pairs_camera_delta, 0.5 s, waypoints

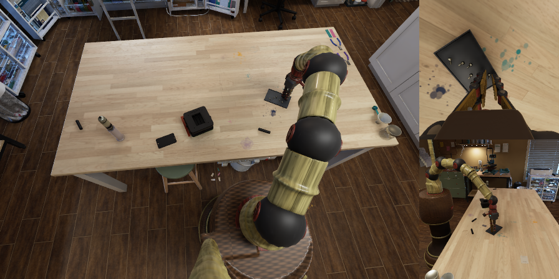R 474 -269 1155, 11 35 93, 80 -58 13, 13. Base. Camera 966, 0 -42 -91

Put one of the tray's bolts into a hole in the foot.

position x=+0 y=+2 z=+4 rotation rx=+0.1 ry=+0.2 rz=+0.5 | base forward=+0 left=+0 turn_left=+0.0
